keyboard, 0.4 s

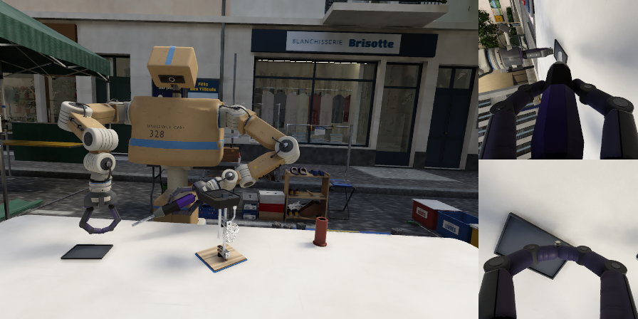R -431 367 740, -2 100 1, 84 1 54, 0, tips 0 -8 129, 0 6 130. L -227 302 843, -83 35 -44, 32 94 14, 27, tips 0 23 146, 0 -20 146. Base. Camera 409, 1 14 99, 100 -4 0

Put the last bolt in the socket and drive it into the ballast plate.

R> d5 r2 w4 k1 e21 thumb 0 0 -1 L> x14
